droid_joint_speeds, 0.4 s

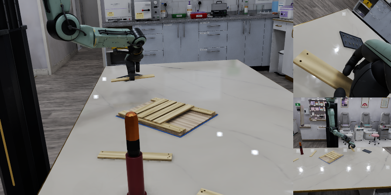R joints -38 0 83 38 -67 -70, 332 357 66, -2 5 -100, -13 99 5, 17, tips 23 31 128, 23 81 130, 8 54 76, -13 52 68. Torso joints 819. Base. Camera 398 -1089 445, 0 95 -32, 100 -2 -5

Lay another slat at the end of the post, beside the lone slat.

[0.03, -0.20, 0.20, -0.16, 0.40, 0.59, 0.98, 0.000, 0.000, 0.000, 0.000, 0.000, 0.000, 0.000, 0.000, 0.000, 0.000, 0.000, 0.000, 0.000, 0.000, 0.000, 0.000]
